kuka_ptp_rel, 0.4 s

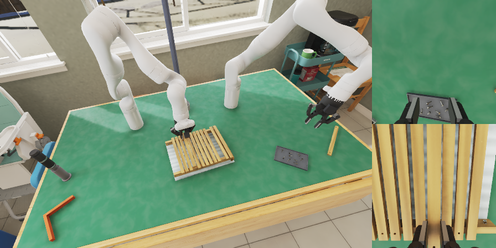R joints 23 33 -32 113 -158 -42 -64, 317 -48 96, -5 0 -100, 7 -100 0, 15. L joints -29 41 24 87 -31 72 -76, 454 584 135, 4 -33 -94, 65 72 -22, 38. Camera 908 -96 795, -69 8 -72, 21 97 -10

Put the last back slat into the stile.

R: GRIP(0.0)
L: PTP_REL {A1 -1.93, A2 4.77, A3 2.06, A4 -8.51, A5 3.81, A6 -3.02, A7 3.77}
L: GRIP(39.5)
